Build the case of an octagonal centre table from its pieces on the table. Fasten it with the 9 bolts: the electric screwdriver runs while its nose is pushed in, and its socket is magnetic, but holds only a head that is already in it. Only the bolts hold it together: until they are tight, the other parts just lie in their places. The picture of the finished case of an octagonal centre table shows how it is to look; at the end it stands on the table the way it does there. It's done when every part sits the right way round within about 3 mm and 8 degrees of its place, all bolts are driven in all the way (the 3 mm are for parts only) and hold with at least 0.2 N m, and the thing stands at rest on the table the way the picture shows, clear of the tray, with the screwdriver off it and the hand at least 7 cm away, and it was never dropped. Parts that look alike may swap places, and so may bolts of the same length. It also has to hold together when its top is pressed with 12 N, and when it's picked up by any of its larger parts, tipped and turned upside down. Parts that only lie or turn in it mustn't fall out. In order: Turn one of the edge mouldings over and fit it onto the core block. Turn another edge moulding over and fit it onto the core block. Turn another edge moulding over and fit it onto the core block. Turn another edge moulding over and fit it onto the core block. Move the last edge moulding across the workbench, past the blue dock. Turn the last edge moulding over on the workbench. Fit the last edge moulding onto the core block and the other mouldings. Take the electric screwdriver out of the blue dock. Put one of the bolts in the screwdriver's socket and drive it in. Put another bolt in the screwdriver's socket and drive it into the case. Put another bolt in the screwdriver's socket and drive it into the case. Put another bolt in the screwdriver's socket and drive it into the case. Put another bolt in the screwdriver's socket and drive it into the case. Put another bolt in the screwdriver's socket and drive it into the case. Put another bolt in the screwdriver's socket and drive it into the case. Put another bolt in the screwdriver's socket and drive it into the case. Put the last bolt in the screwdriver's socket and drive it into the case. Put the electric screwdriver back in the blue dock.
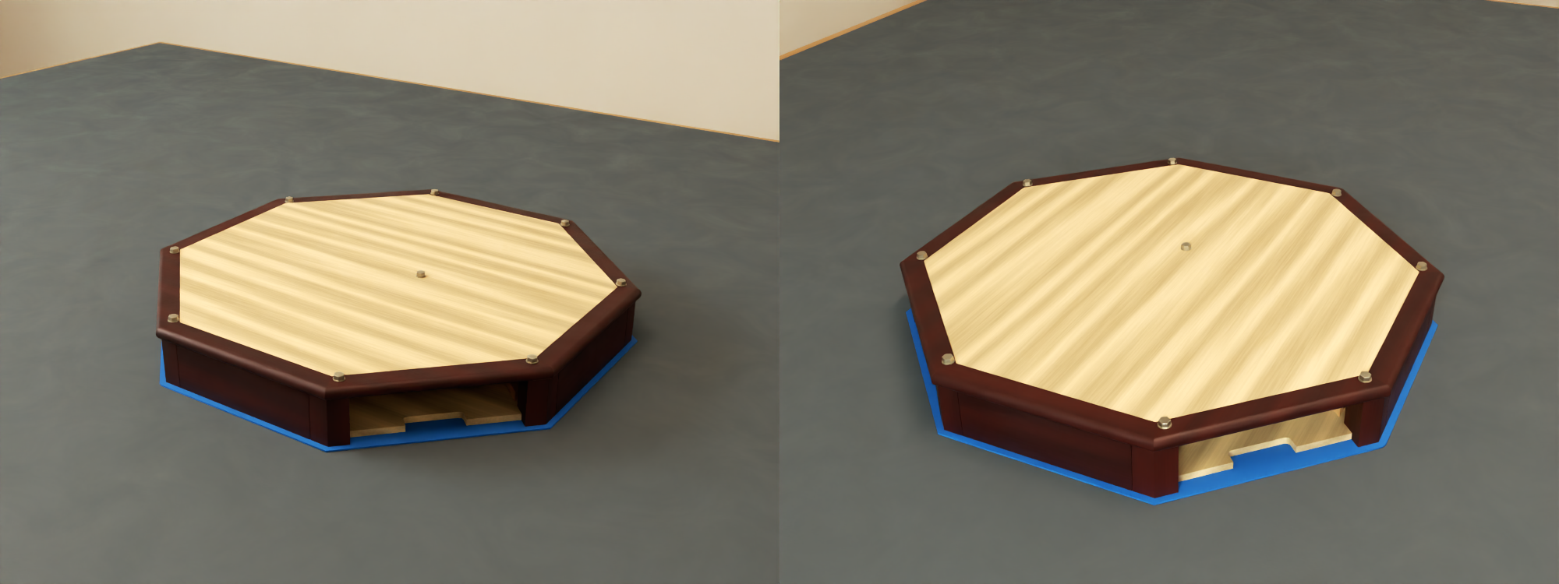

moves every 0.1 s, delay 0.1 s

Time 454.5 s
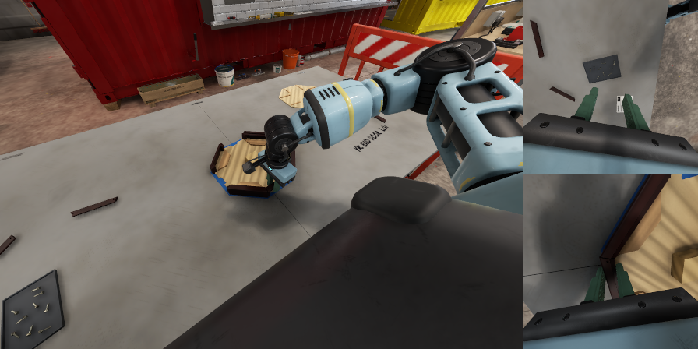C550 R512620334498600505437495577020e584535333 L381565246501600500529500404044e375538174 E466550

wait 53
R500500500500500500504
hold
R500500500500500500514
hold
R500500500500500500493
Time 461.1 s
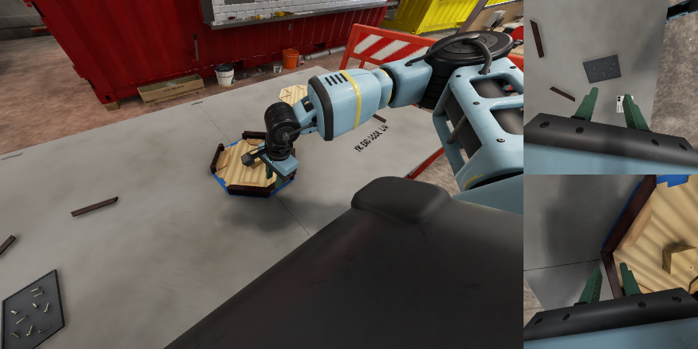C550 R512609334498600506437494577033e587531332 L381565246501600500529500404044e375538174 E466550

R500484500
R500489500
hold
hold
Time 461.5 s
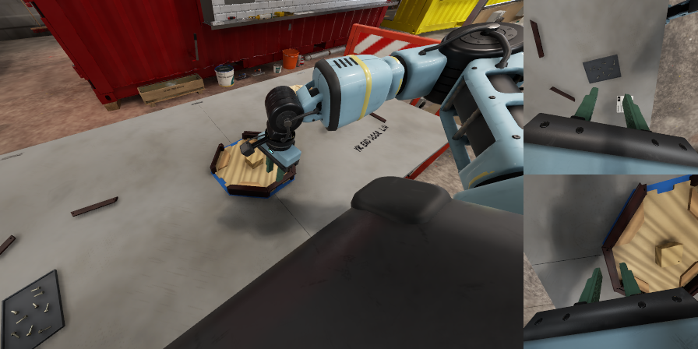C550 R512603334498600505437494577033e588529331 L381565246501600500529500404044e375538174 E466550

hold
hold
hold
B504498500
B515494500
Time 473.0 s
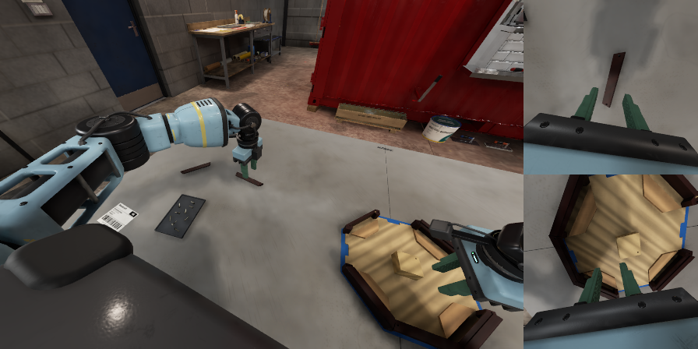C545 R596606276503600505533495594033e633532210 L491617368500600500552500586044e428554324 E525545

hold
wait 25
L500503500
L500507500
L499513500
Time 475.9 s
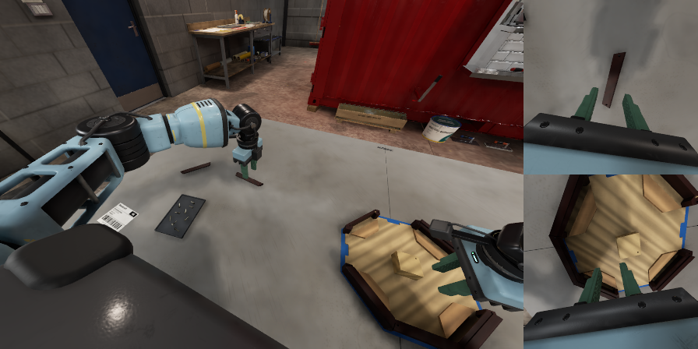C545 R596606276503600505533495594033e633532210 L491619368500600500552500586044e428554324 E525545

L498519501501501500500
L499520501
L501517500
L501512500
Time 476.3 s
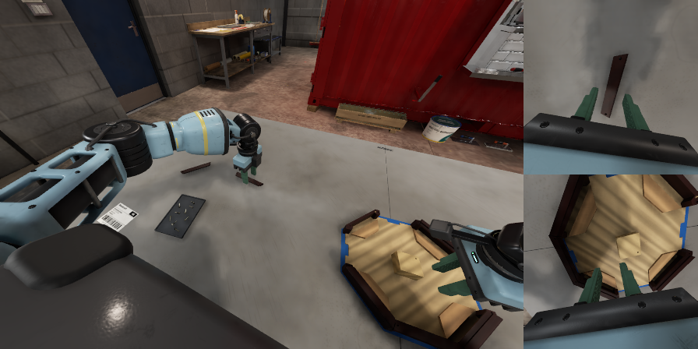C545 R596606276503600505533495594033e633532210 L490627368500600500552500585044e429558324 E525545

L500508500
L500504500
hold
L500501500500500500470
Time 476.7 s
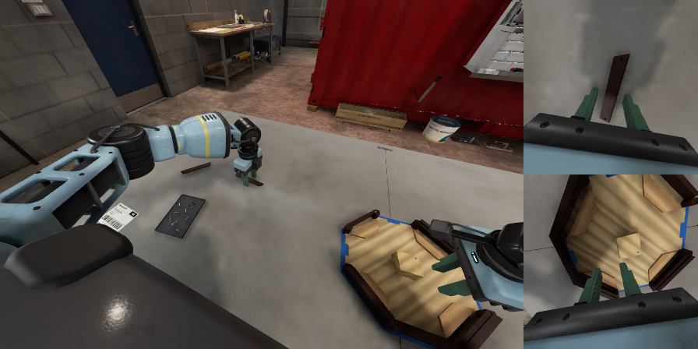C545 R596606276503600505533494594033e633532210 L490629369500600501552499585044e429559324 E525545

hold
hold
hold
hold
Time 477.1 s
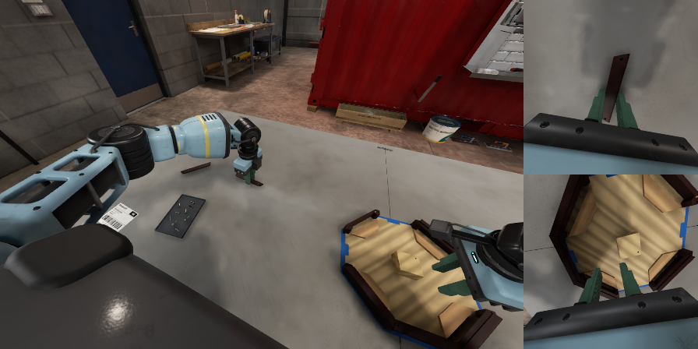C545 R596606276503600505533494594033e633532210 L490629369500600500552499585020e429559324 E525545

hold
L500501501500500500491
hold
hold
hold
hold
hold
hold
L500501500
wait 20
R498497502501497501500 L500499500499501499500
R496494504502492503505 L501496500499503498500
R493490506504486505500 L502491500499507496500
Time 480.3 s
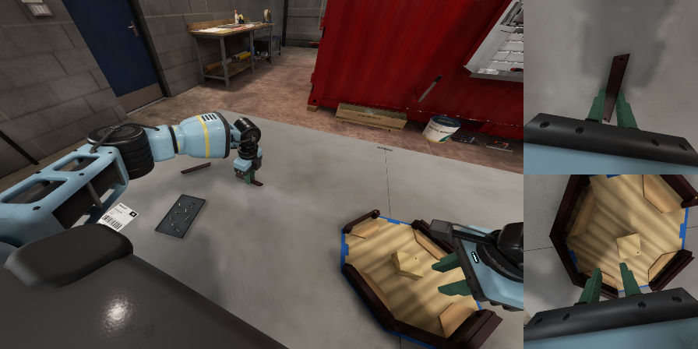C545 R595605276502600506529494595033e633532209 L490628368501600500553499585020e429559324 E525545

R490487508506480507500 L503485499499512494500
R486483512509473509500 L504480498499518491500
R482480516511468511500 L506477496498524487500
R478480520514466511500 L508474494499529484500
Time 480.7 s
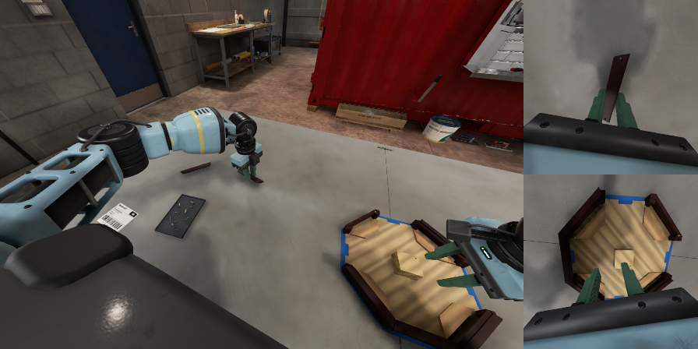C545 R590598281487598515496485599038e634533206 L492621368512599497571493570020e423557323 E525545

R475481523517464511504e500505502 L509473492500533481500
R474483523520465510500 L510473491502534479500e484500497
R474484523522466508500 L511472490504534479500
R474485524525467507500 L514470490506533477500
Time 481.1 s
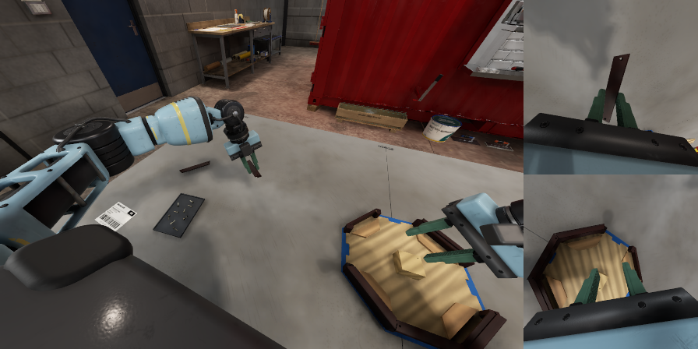C545 R579589290461588526452456576042e634534208 L496608364537592487590468529020e417556322 E525545

R474490523526468507500 L513478487507531477500
R473489524529470506500 L514476486510530476500
R472490523531472505500 L514476485512529475500
R473491523532474504505 L515477484514527474500
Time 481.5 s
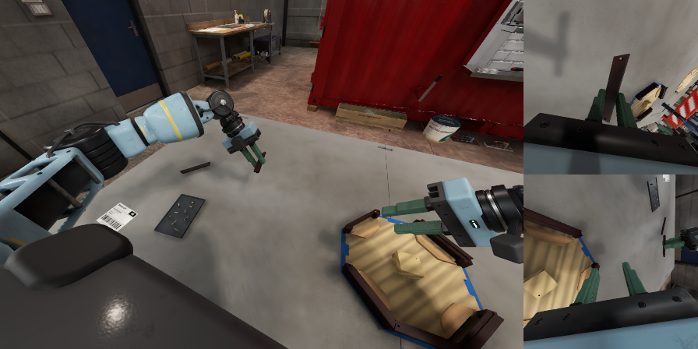C545 R567584301438571535433430523042e634544213 L502597359558578476576437481020e413560320 E525545

R474492524534476504503 L517479483516525473500
R474493525536479504500 L518482483517523472500
R474494524537481503500 L518484482518521471500
R474495524538484502500 L518487480520519471500
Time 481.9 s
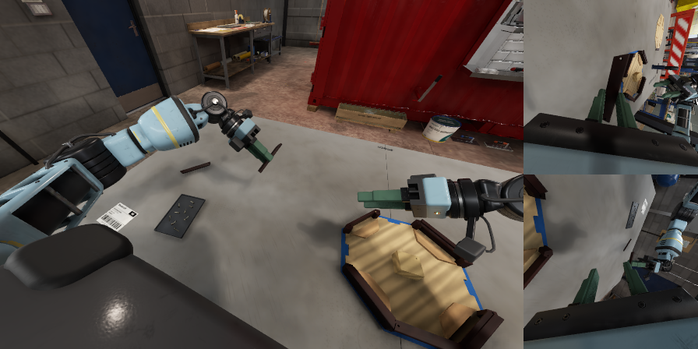C545 R555581312421547541439431462045e630559221 L510588351576557468531425442020e411568317 E525545

R474496523539486502500 L519490480521517471500
R475496522539488502500 L520495479522515470500
R475497522538491502500 L520499479523512469500
R475498520533494501500 L517503481523509470500
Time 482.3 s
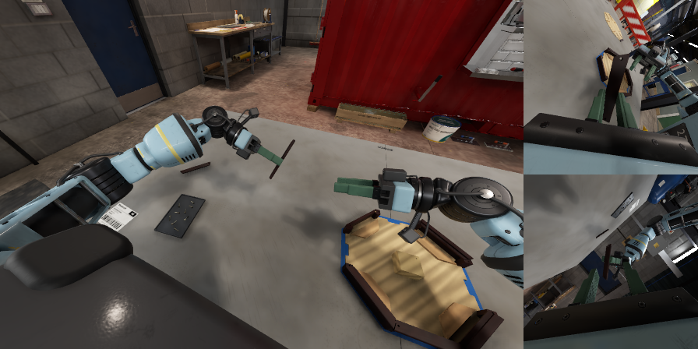C545 R544579322412519542453465419045e619579229 L518585342587531462484446417020e412580313 E525545

R476499518527496501500 L515505483522508472500
R480500515520498501500 L513506486519505475500
R484501511513499501500 L511507490516503479500
R489500507507500501500 L507506493512502485500
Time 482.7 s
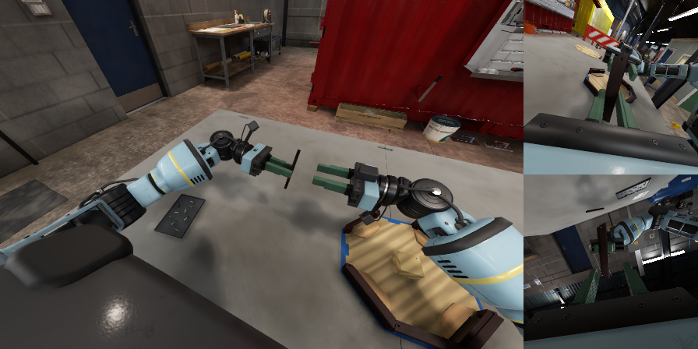C545 R534579329409502541459497409045e608589235 L525587336591507460461485409020e417594306 E525545

R492500504 L504505495508501491500
L502503498504500496500
L500501500501500499500
hold
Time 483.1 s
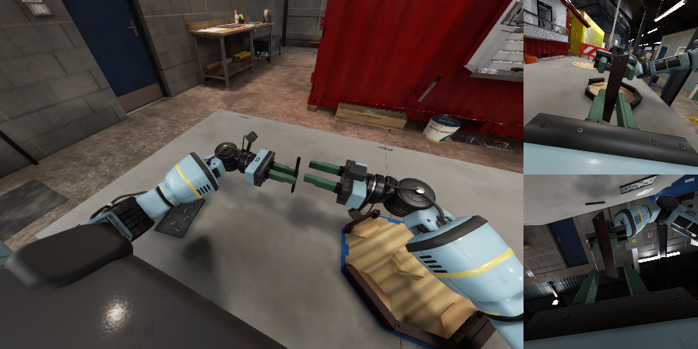C545 R531579331409500541459500409045e607590236 L526588334591500459459500409020e419597305 E525545

R500500500
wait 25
R499500501
R497500501
R494499503
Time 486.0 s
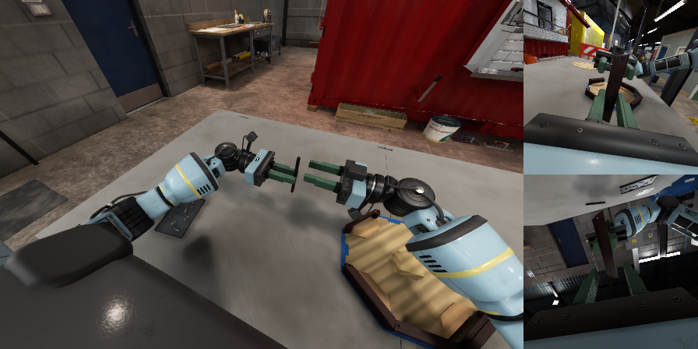C545 R531579331409500541459500409045e606590237 L526588334591500459459500409020e419597305 E525545

R490499505
R488500506
R487500506
R490500505
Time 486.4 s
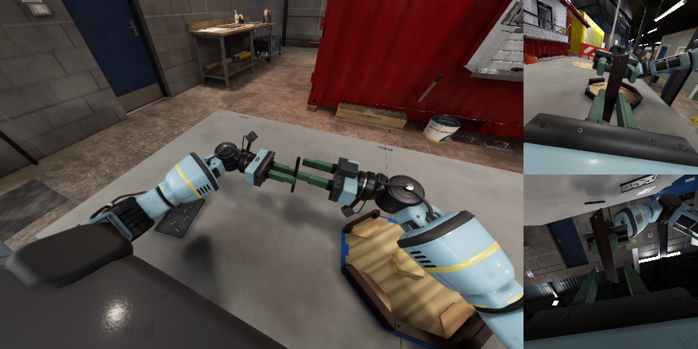C545 R526578334409500541459500409045e603590240 L526588334591500459459500409020e419597305 E525545

R493499504
R496499503
R498500501
hold
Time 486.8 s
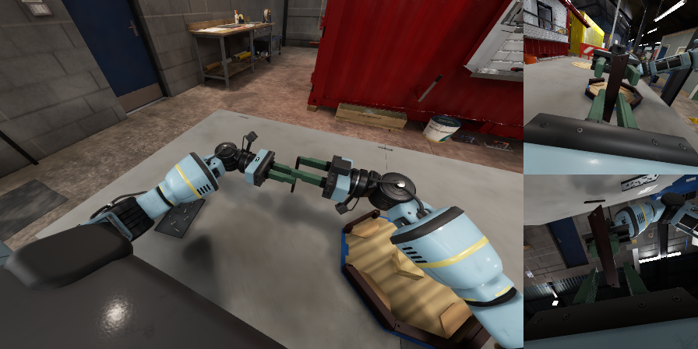C545 R523578335409500541459500409045e602590241 L526588334591500459459500409020e419597305 E525545

R500500500500500500470
hold
hold
hold
hold
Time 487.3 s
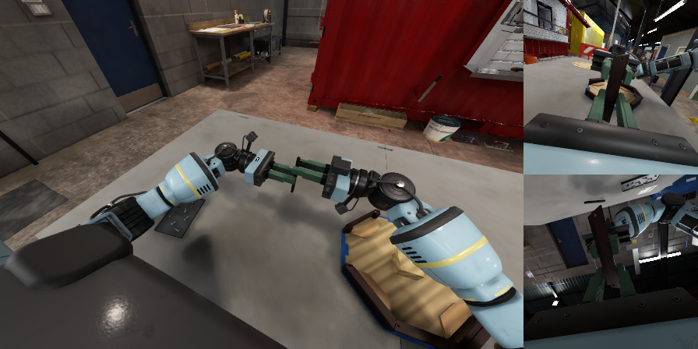C545 R524578335409500542458500409021e602590241 L526588334591500459459500409020e419597305 E525545

hold
R500500500500500500491
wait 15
E498500
E484499
E458498
E424496
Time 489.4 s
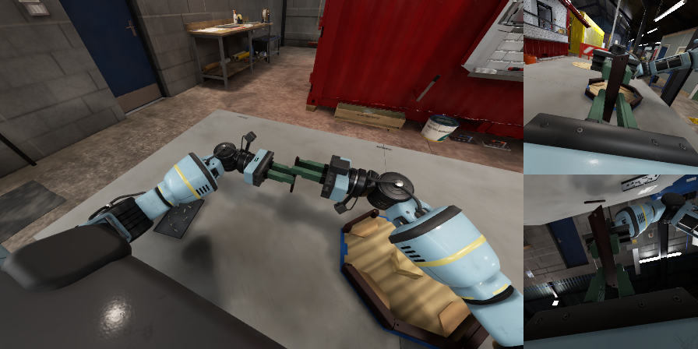C544 R520578336408500538462500408020e601590245 L522588335593500462462500407020e416597302 E523544

E393495
E370493
E359493
E361493
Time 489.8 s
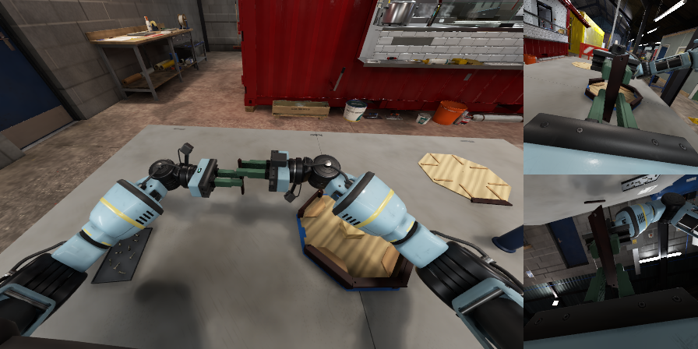C543 R470579332400500493507500400020e584590288 L472589332600500508508500400020e393598255 E496543

E375493
E400495
E434496
hold
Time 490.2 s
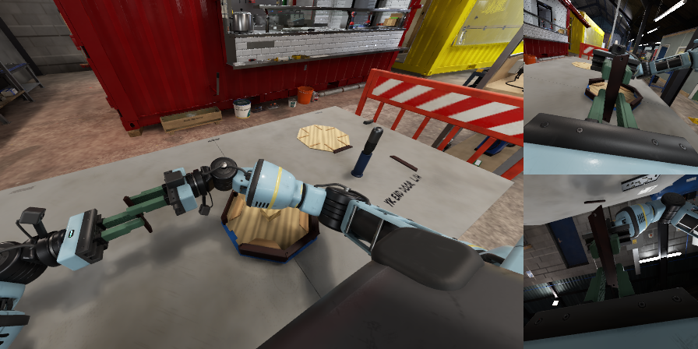C542 R422579302418500443557500418020e543591320 L424590303582500557557500418020e395598196 E466542

hold
hold
hold
hold
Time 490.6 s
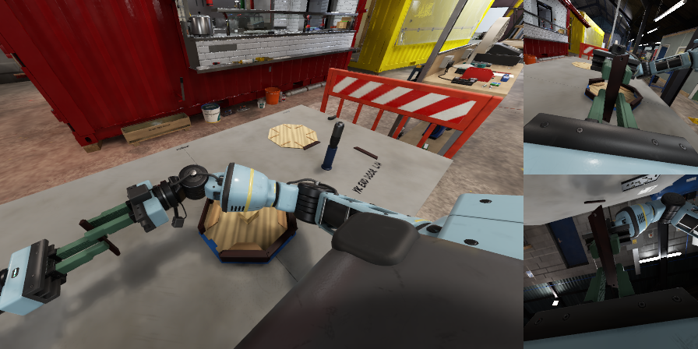C541 R417579295422500437563500422020e536591323 L419590297577500564564500423020e397598188 E461541

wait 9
L500500500500500500507
hold
L500500500500500500515
L500500500500500500507
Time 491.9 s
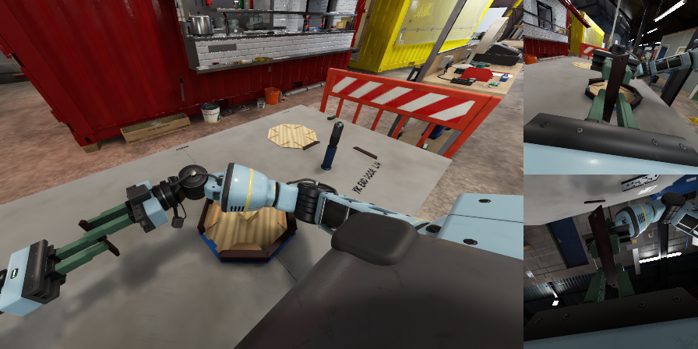C541 R417579295422500437563500422020e536591323 L419590297577500564564500423034e397598188 E461541

L500500500500500500504
L498500498
L495500496500500500508
R502500501 L490499492500500501500e494494493
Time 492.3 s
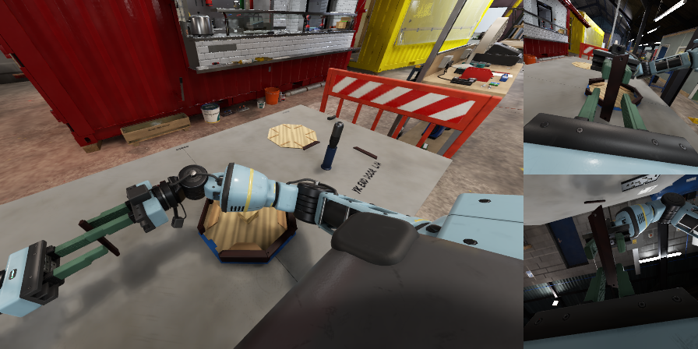C541 R417579295422500437563500422020e536591323 L418590296577500564564500423043e397598187 E461541

R505500503501500499500e505495505 L487497489499500503500
R510501507504499499500 L484492485496501507500
R516502512508499500500 L483486481494501511500
R525503516513499499500 L483480476491501516500
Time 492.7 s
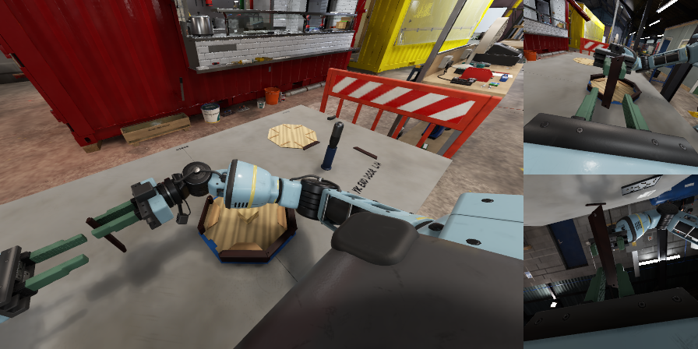C541 R421580298423505437563504423020e540589326 L411586289577511563563502422043e392591182 E461541

R532503518517498499500 L484476472488501521504
R537504521522497498500 L483475468486502526500
R540506524525496498500 L480477465484503529500
R542506526525494498500 L477480460483503529497
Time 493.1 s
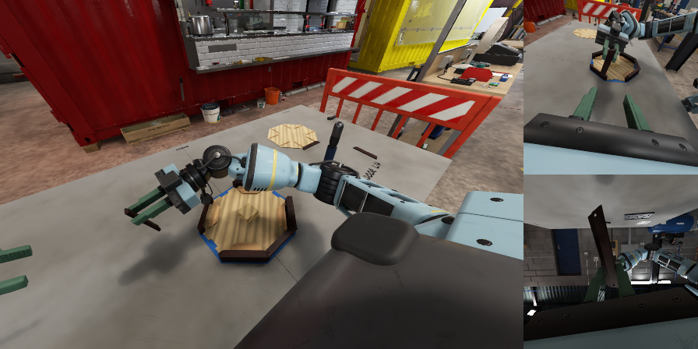C541 R437582307425527439566527430020e554580333 L403575275567551554558509419047e383572174 E461541

R543507526525493497500e531475511 L475483456482504529500
R543506526526492496500 L474487454481505529500
R544506526525490496500 L475490453481506529500
R544509526524489496500 L475494452481506527500
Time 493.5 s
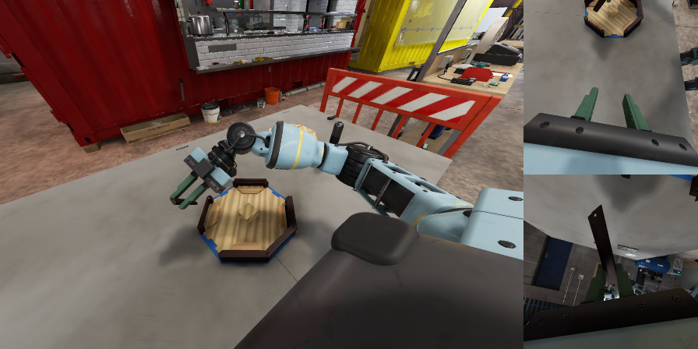C541 R456585319434553446575546454020e567570337 L392569255538587531549510413044e380557170 E461541

R543511527524488496500 L475497453481506525500e499473487
R543511527523487495500e522483500 L478499460484505522500e501472485
R543511526522486494500 L482499467487504518500e502479487
R543511526522485493500 L487499477490504512500
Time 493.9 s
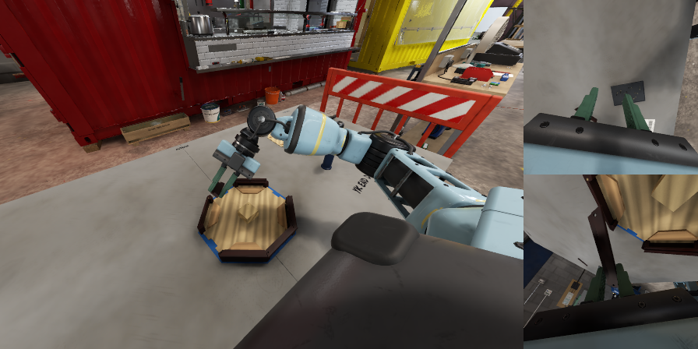C541 R476589331448574457585552487020e578563337 L382568237507599507540503409044e380546163 E461541

R543514526521484492500 L492500485493503507500e501492496
R542514526520484492500 L496499493497501504500
R542516525519483492500 L498500498e501494497
R543518525518482491500 L500501500
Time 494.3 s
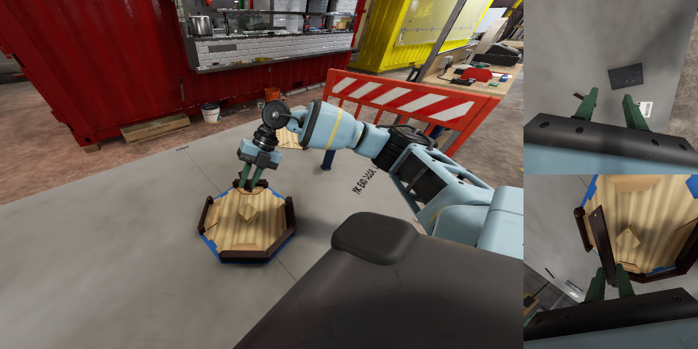C541 R495597343467590472589540524020e586559335 L380569233500600501538500408044e380545162 E461541

R543519526517482490500
R541524525516482489500
R538526523515482489500
R532527519512484489500
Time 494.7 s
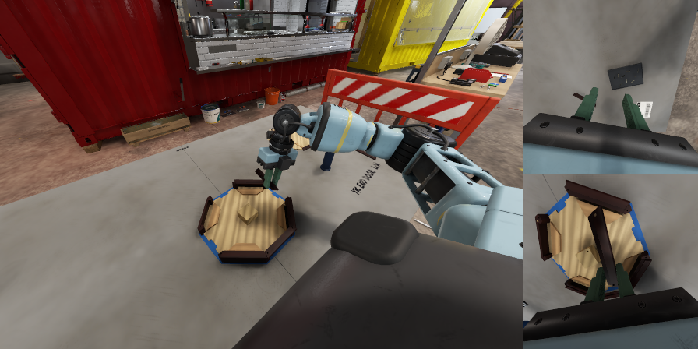C541 R513607353487599489582517555020e592559333 L380570233500600501538500408044e380545161 E461541

R525526516510486491500
R517524512508489493500
R511520509505493495500
R506514505503496497500
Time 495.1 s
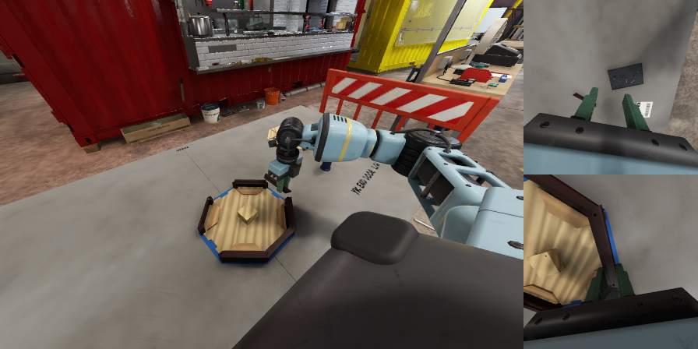C541 R522618359500600499572501569020e594560332 L380570234500600501538500408044e380545162 E461541

R502508502
R500504500
hold
hold
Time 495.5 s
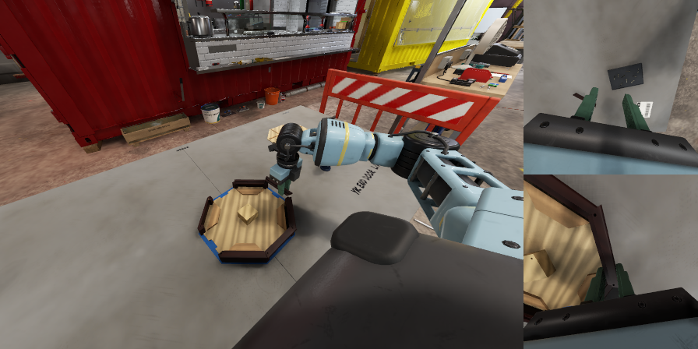C541 R522620360500600500571499570020e594561332 L380570234500600501538500408044e380545162 E461541

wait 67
R501501500
R501503500499500501500
R501505500
R500505500499500501500
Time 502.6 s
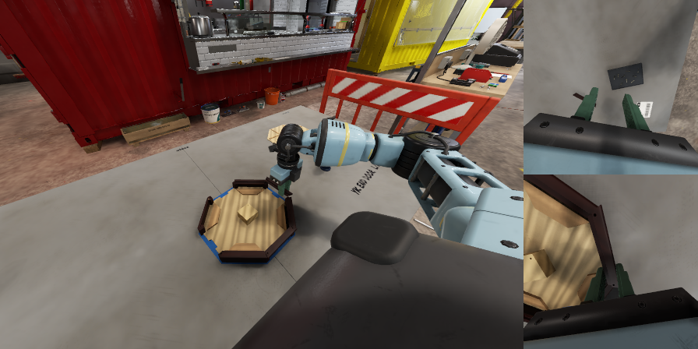C541 R522621360499600499571501570020e594561332 L380570234500600501538500408044e380545162 E461541

R500505500499500501500
R500505500
R500504500
R499504499
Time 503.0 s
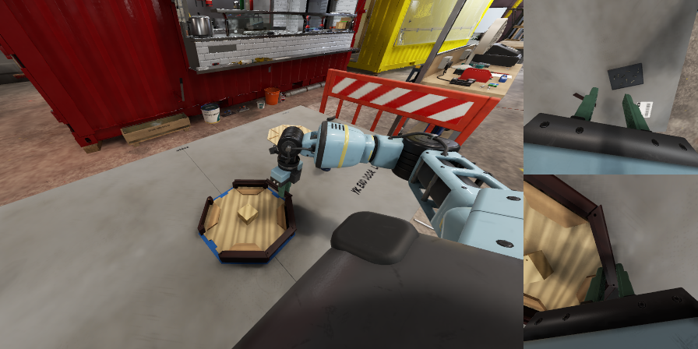C541 R522623360499600499571502570020e594562332 L380570234500600501538500408044e380545162 E461541

R499503499
R499502499
hold
R500501499
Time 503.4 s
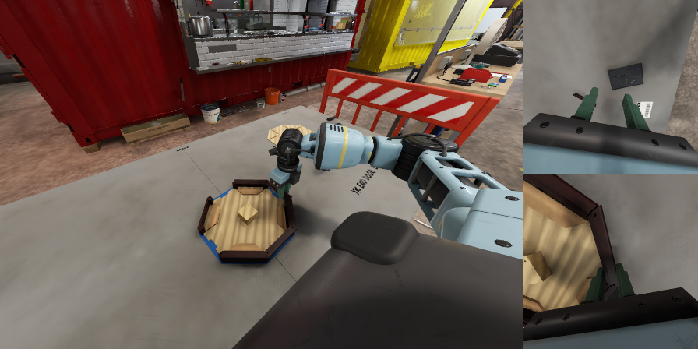C541 R522624359498600499571502570020e594562332 L380570234500600501538500408044e380545162 E461541

hold
hold
R500501500
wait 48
E506500
E524499
E553498
E585497
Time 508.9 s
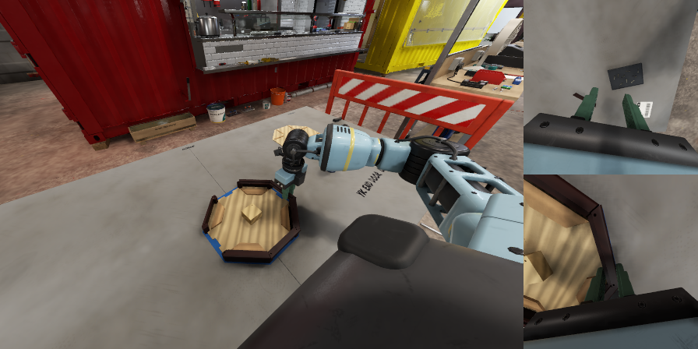C541 R534624357498600499577502563020e603562323 L381570245500600501530500404044e375545173 E466541

E614495
E636494
E649494
E652494
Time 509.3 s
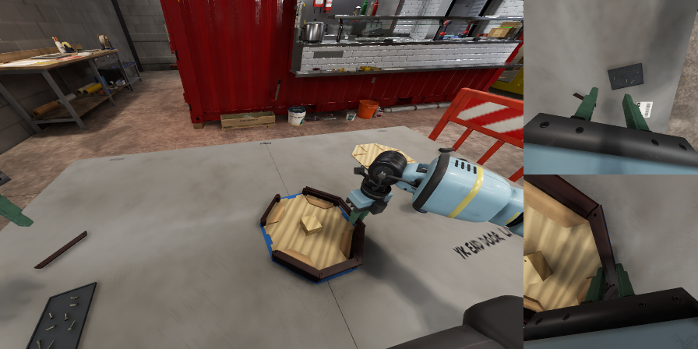C540 R596625321498600500599502514020e638563256 L407570305501600500475500403044e364545248 E498540

E644494
E626494
E600495
E566497
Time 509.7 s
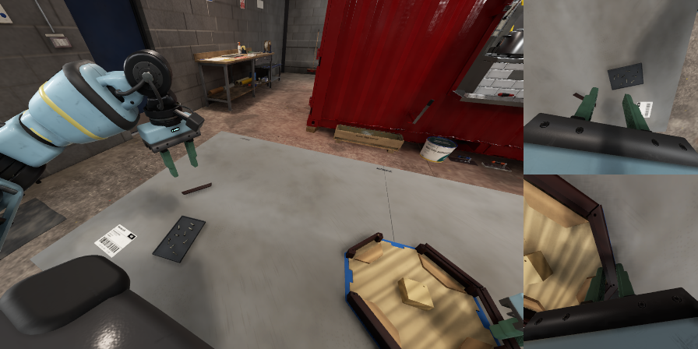C538 R632625254498600501590502457020e631564177 L465571345501600500426500433044e398546320 E531538

hold
hold
hold
hold
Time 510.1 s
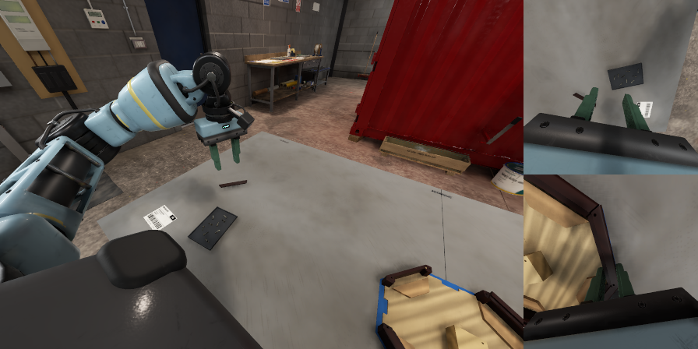C538 R634625238498600501584502446020e624564162 L479571348501600500419500442044e409546332 E538538

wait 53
R500501500500500500504 L500500501500499501500
L499500504500495501500e499495499
R500501500500500500514e500500500 L499500507500489500500
L499501511500482499500e499496499
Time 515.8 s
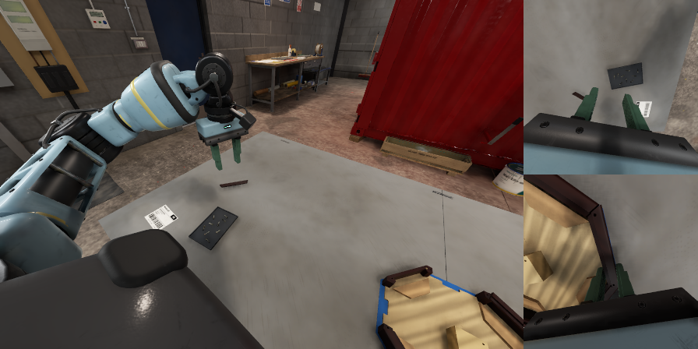C538 R634627239498600501584502446027e624565162 L480572350500600500422500437044e410547332 E538538

R499500499500500500493e500503499 L498503515500475500500
R501496501 L498501521500467500500e501496501
R499499499499501501505 L497506523499463500500
R501489501500502500500 L498502525501460500500
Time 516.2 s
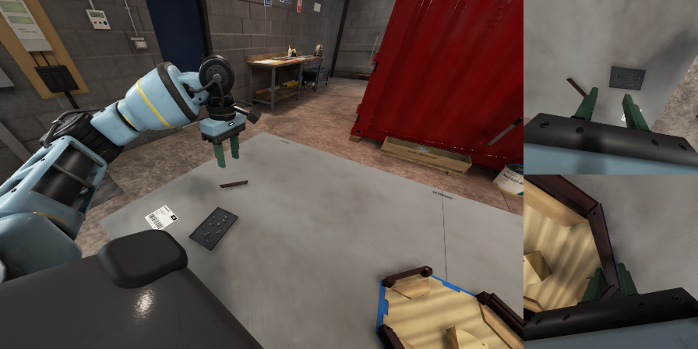C538 R634625238498600501584502446027e623564161 L478572357500600499455499411044e410544332 E538538

R499487500500505500504 L498508524500459500500
R498479499500510500500 L498509523500458500500
R496470498500517500500 L498510523501458500500
R493461498499525500500 L498511523501458500500
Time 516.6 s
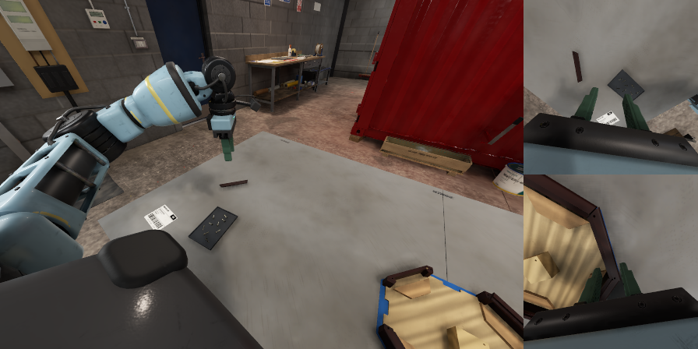C538 R633617238498600501577502437033e624561160 L477575368501600499517499401044e413545333 E538538

R492456497499531500500 L498512523500458500500e506500502
R491452496499536500500 L497514522500458500500
R490451495499540500500 L497516520501458500500
R490452495499541501500 L497518519500458501500
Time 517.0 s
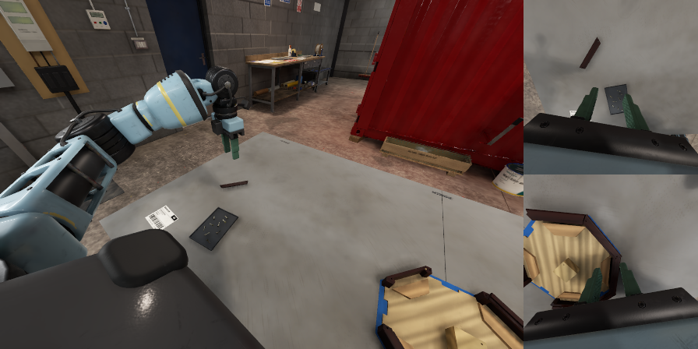C538 R630599237500600501537501407033e624556160 L476582378501600499573499432044e416548334 E538538

R491453495499539500500 L498517518500459500500
R493459497499535500500 L499519516501459500500
R494466498499529500500e502484506 L499520515501458500500
R495475498499521500500 L498520514500458500500e505504502
